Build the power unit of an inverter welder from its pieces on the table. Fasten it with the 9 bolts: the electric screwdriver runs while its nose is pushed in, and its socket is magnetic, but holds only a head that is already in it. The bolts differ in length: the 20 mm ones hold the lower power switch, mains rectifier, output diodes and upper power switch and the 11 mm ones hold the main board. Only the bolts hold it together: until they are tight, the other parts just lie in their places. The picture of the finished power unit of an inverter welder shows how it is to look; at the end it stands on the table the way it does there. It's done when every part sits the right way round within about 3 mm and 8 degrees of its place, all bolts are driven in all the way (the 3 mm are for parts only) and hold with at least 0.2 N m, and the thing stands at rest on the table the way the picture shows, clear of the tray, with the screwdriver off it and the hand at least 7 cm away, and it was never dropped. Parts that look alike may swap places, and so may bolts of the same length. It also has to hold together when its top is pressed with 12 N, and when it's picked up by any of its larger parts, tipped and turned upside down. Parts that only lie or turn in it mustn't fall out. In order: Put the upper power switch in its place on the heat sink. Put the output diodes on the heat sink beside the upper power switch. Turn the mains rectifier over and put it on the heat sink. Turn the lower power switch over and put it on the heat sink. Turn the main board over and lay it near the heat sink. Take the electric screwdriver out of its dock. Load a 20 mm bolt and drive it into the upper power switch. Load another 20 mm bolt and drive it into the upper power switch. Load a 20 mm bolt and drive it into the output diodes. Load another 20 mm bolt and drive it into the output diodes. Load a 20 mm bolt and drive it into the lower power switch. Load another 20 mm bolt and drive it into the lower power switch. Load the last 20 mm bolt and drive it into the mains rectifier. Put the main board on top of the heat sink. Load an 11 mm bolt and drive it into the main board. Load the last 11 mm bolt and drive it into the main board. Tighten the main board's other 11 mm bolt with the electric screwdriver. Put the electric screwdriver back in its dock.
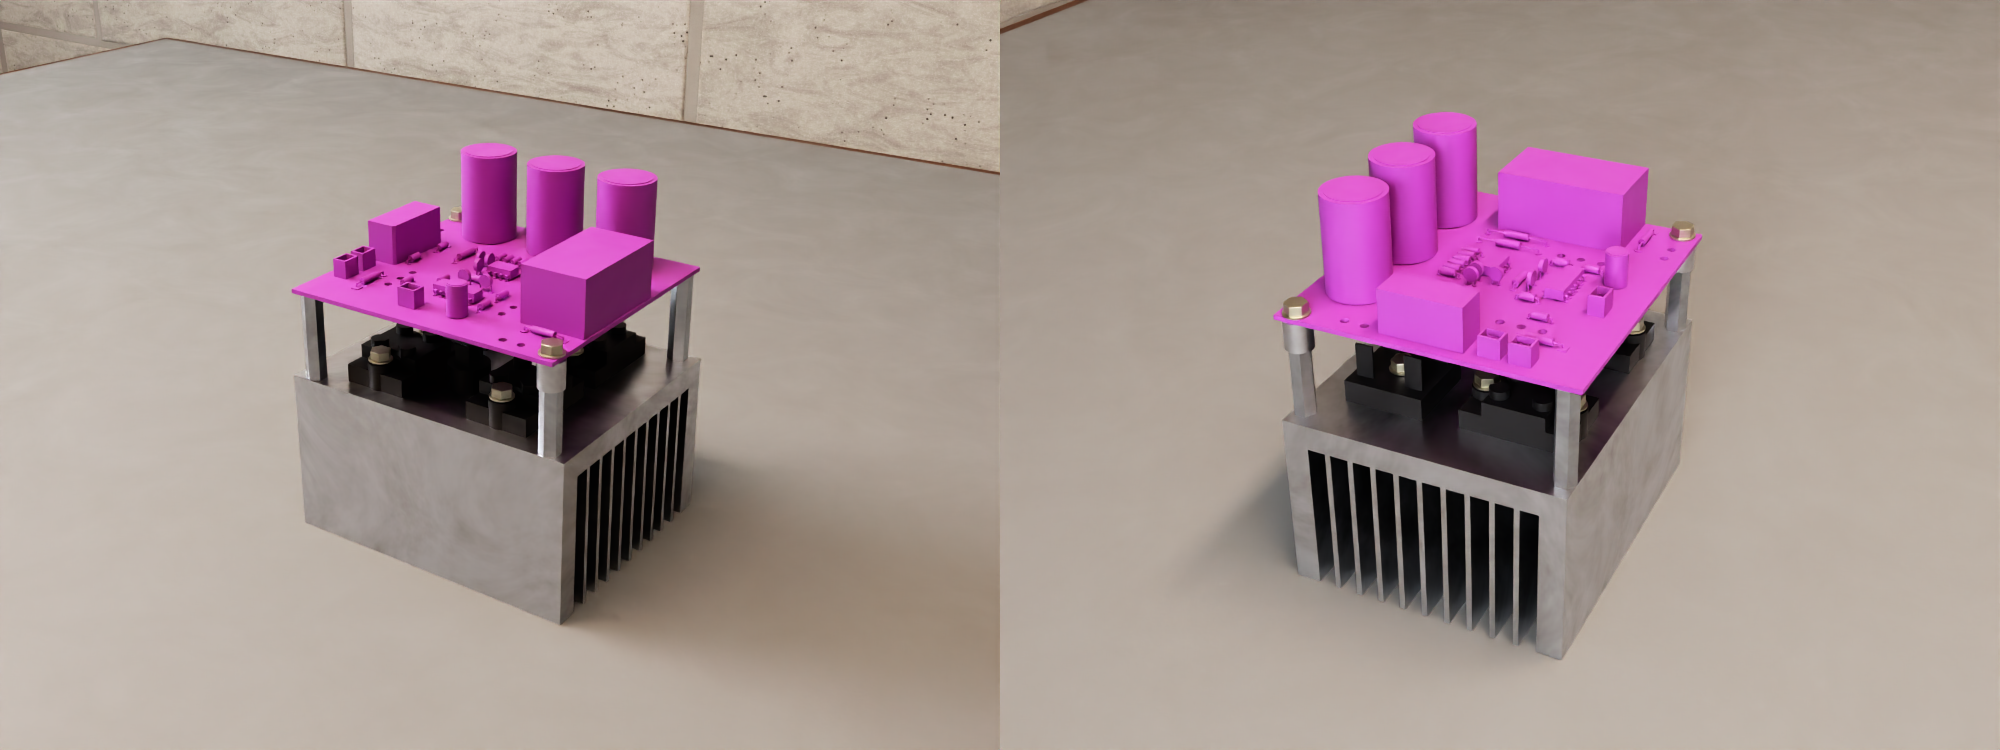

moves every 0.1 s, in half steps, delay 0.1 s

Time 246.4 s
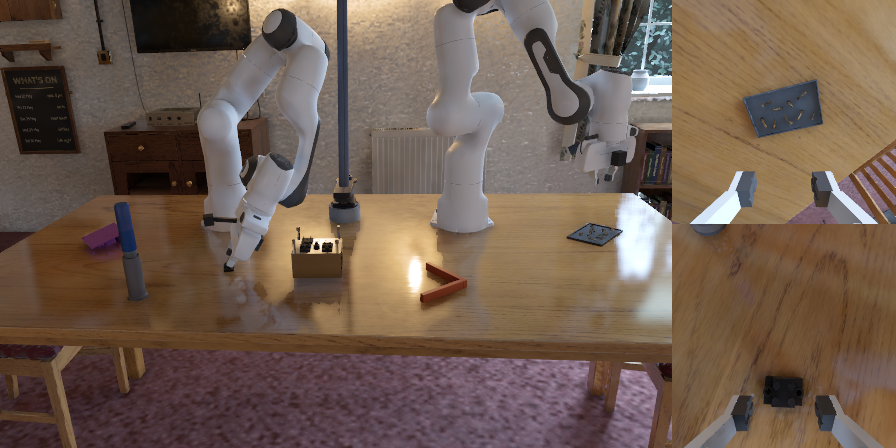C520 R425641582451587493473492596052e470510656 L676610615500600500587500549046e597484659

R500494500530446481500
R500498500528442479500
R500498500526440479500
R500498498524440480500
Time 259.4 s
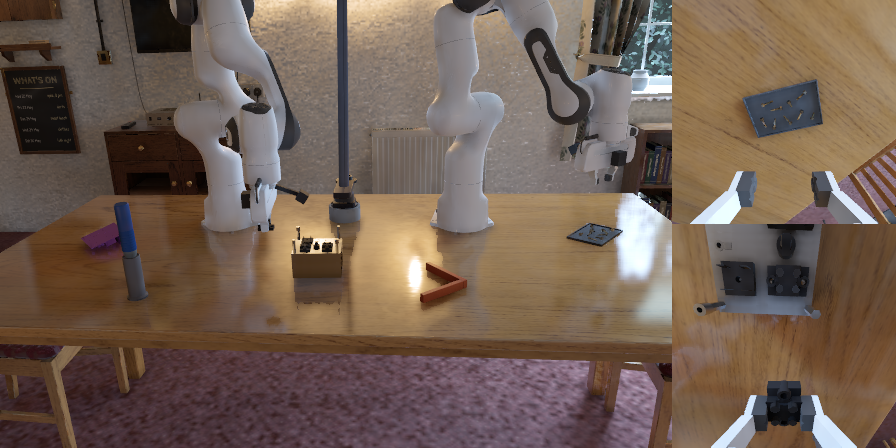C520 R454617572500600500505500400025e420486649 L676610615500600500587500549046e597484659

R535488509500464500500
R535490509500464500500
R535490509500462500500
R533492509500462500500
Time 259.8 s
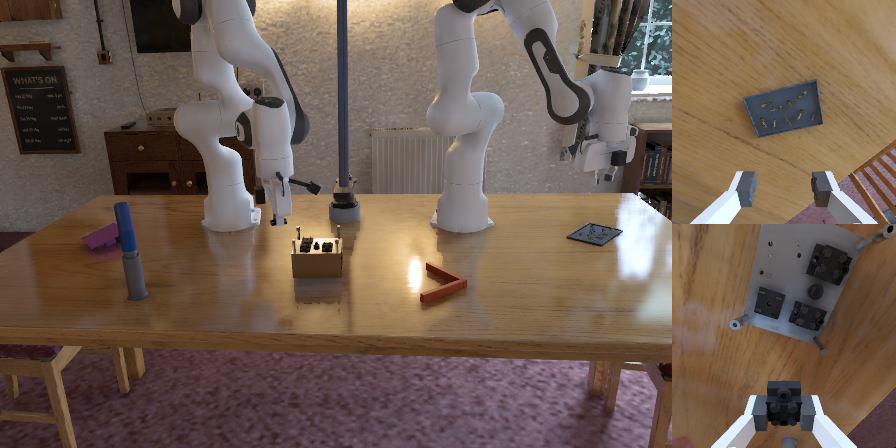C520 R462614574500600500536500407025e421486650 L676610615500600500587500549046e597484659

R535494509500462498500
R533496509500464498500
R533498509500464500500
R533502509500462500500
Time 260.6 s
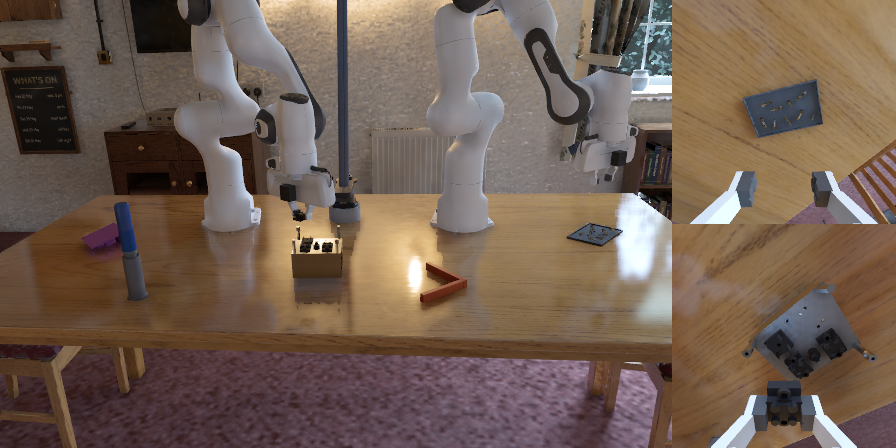C520 R475614577500600500578500437025e424487649 L676610615500600500587500549046e597484659

R531510509500462500500
R531512507500462500500
R531514507500464500500
R531516507500464500500
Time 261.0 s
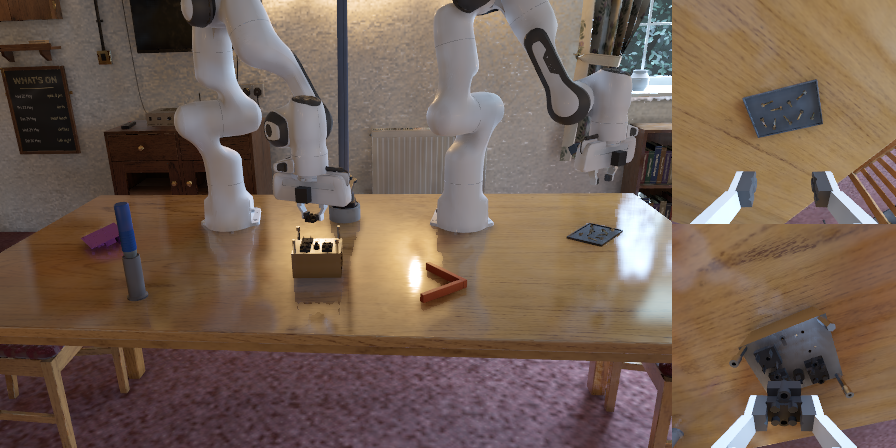C520 R483617579500600500594500465025e427488645 L676610615500600500587500549046e597484659

R531516507500464498500
R525518506500470498500
R519516504500476500500
R515510505500482500500
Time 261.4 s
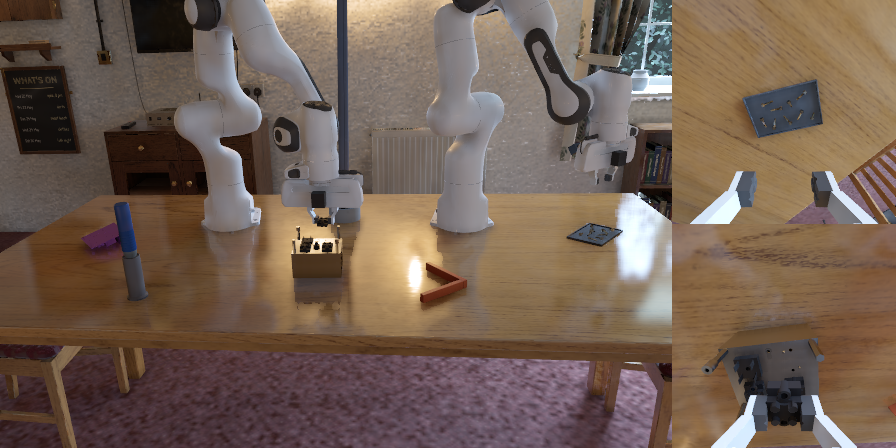C520 R488620580500600500599500486025e429490642 L676610615500600500587500548046e597484659

R510506503500488500500
R504504502500494500500
R500502500
hold
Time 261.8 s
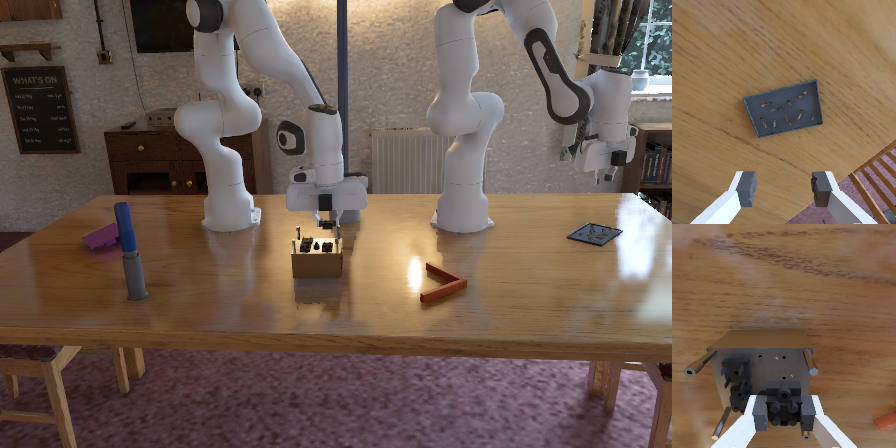C520 R490621581500600500600500494025e430491641 L676610615500600500587500549046e597484659

hold
hold
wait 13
R500508500e510502499
R500522500
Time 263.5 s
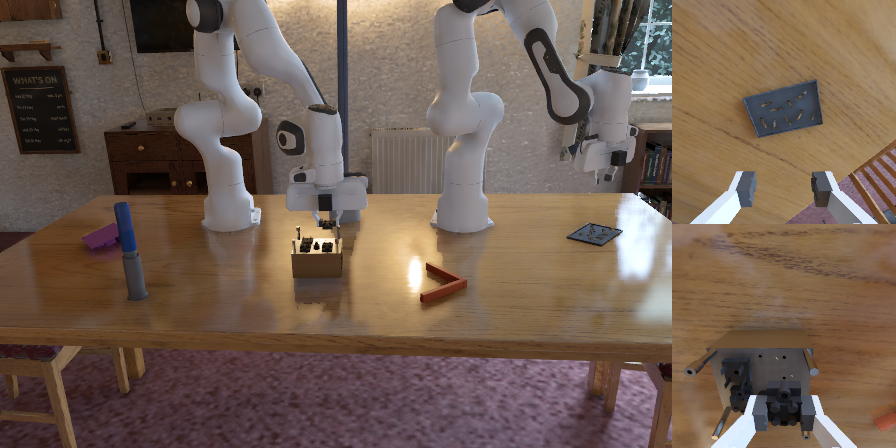C520 R490622581500600500600500493025e430491641 L676610615500600500587500549046e597484659

R500534500
R500538500
R500534502
R500522500
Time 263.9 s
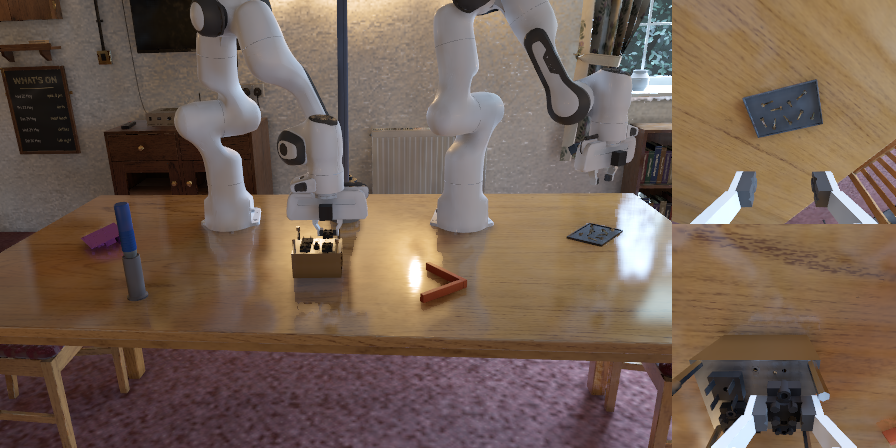C520 R490629581500600501600500493025e434494636 L676610615500600500587500548046e597484659

R500512500
R500508500
R500508500
hold
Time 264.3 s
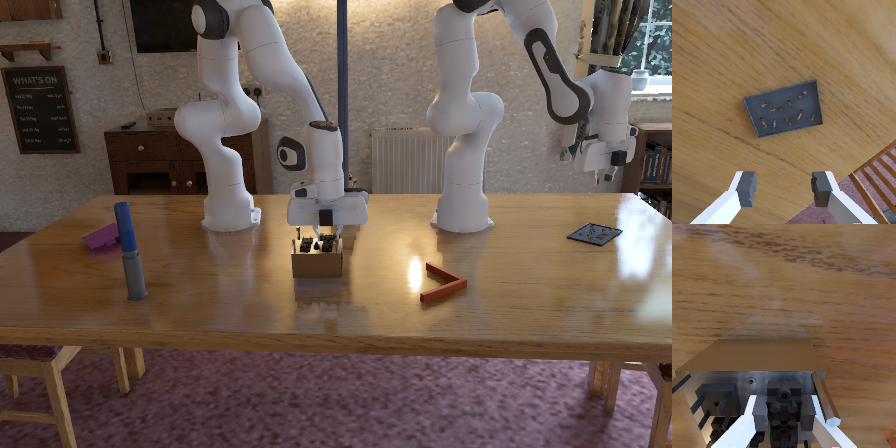C520 R490631581500600500600500493025e435495634 L676610615500600500587500549046e597484659

R500504500
hold
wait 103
R500500500500500502514
R500500500500500502507
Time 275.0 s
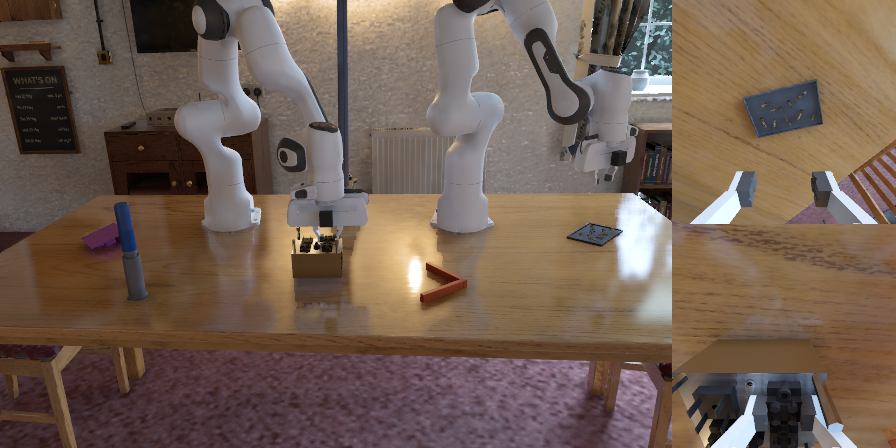C520 R490632581499600500600501493025e435495634 L676610615500600500587500549046e597484659

hold
hold
R500498500
R500484500
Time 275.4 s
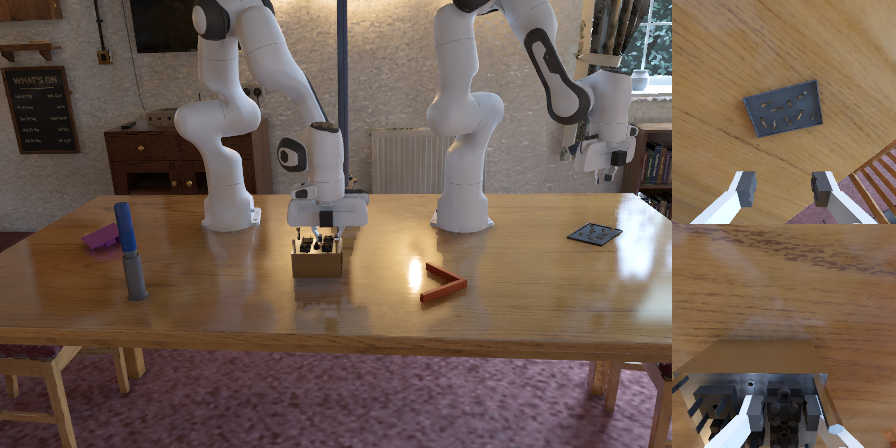C520 R490632581499600500600501493032e435495634 L676610615500600500587500549046e597484659

R500464500
R500434498500502498500
R494414499500506498500
R488400497502514498500
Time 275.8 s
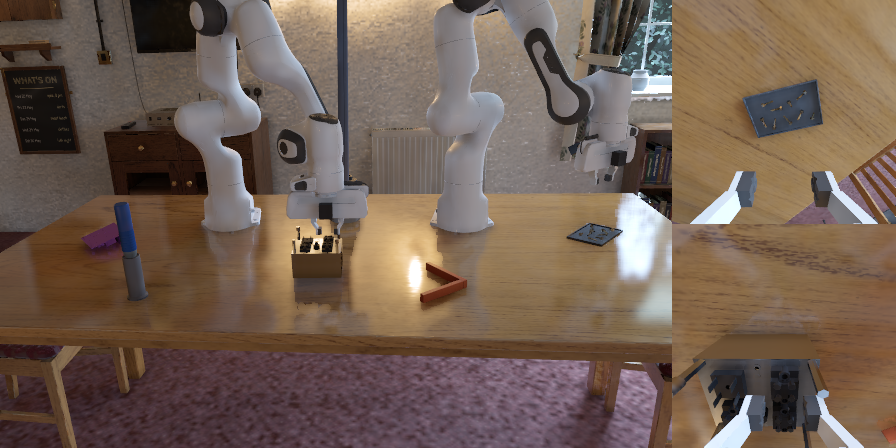C520 R489622581500600500600500492032e430490643 L676610615500600500587500548046e597484659

R479396494506522495540
R475394494506526495540
R469396495506528495540
R459400492508530495540
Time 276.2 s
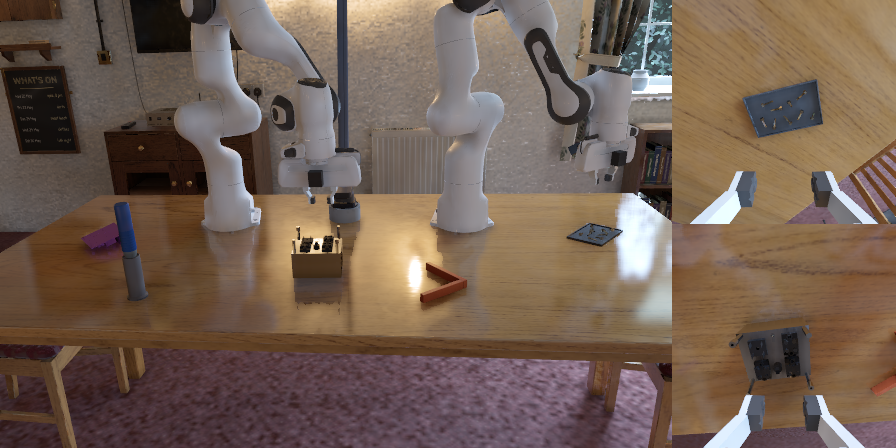C520 R485600580503600502597497477046e421484659 L676610615500600500587500549046e597484659

R444408485508532495527
R426426479508534495500
R411448477510534495500
R399470476510532495500
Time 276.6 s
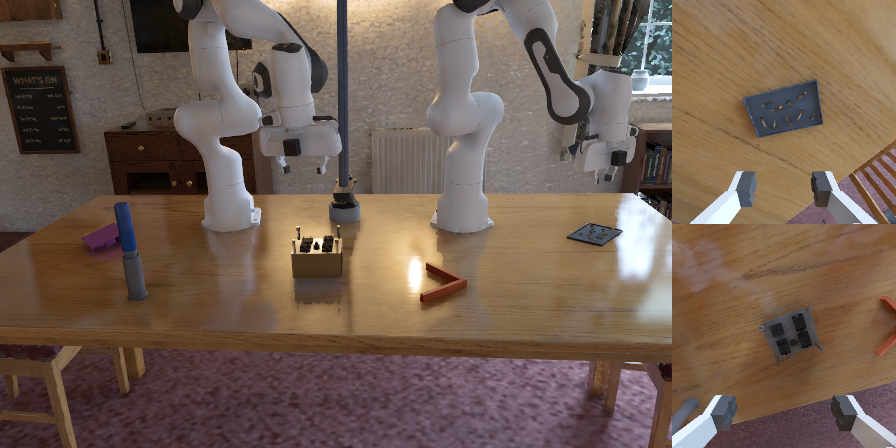C520 R472583577508600505589495455080e414483671 L676610615500600500587500549046e597484659

R395484476508530497500
R393494474508530497500
R393498474508528497500
R393500476508528497500
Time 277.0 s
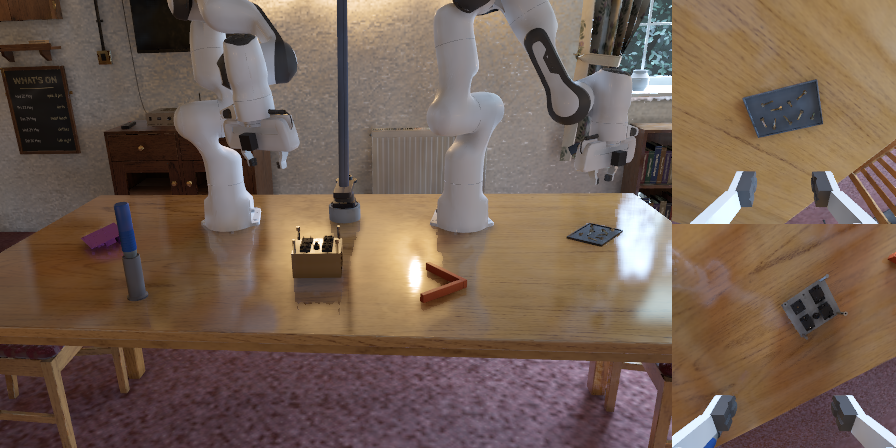C520 R450580572513599508576495436080e410483674 L676610615500600500587500549046e597484659

R393500476508526499500
R393500476510526499500
R393500476510526499500
R393502476508528499500
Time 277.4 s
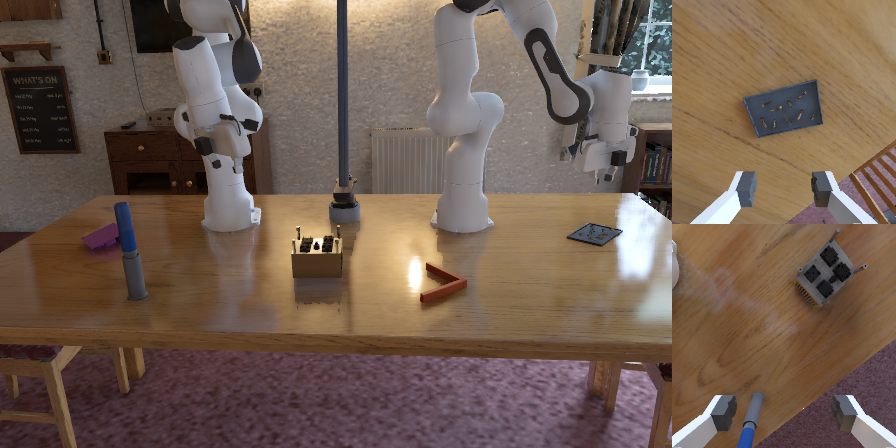C520 R427580567517598512562499422080e409483671 L676610615500600500587500549046e597484659

R393502476508528499500
R394502480510526499500
R394500484510526499500
R393500493510528499500
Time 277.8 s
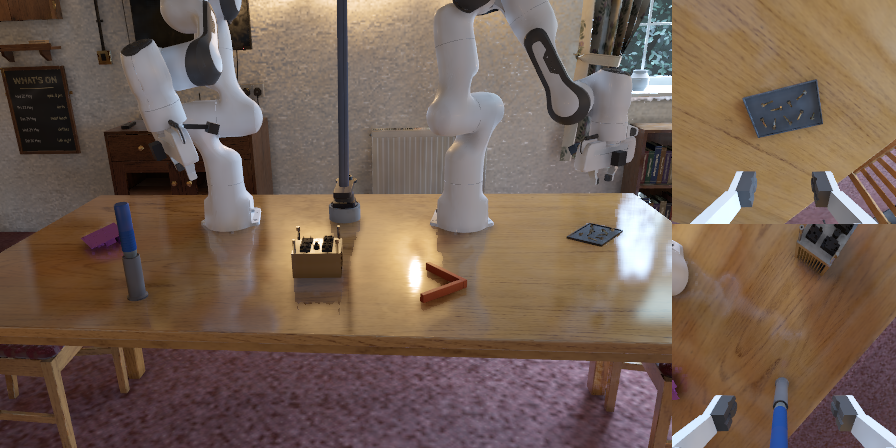C520 R405580562521597515546503411080e407483664 L676610615500600500587500549046e597484659

R392500503510530499500
R393500517512532499500
R398500526512532499500
R401498540514530501500
